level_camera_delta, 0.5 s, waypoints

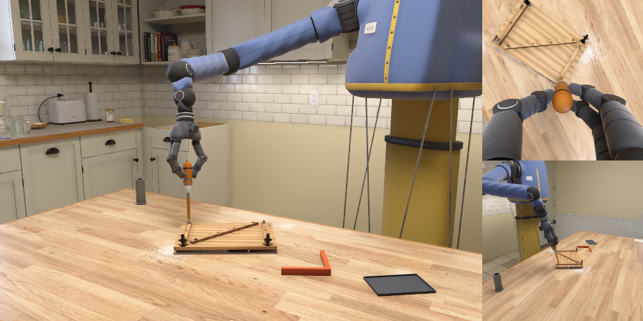R -188 322 1464, 4 95 -30, -87 -11 -47, 18, tips 0 -25 175, 15 19 177, -15 13 176. Base. Camera 523, 0 19 98, 100 0 0

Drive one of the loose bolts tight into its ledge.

R501504498500500500486t500519492i500476489m500493497 B500500499
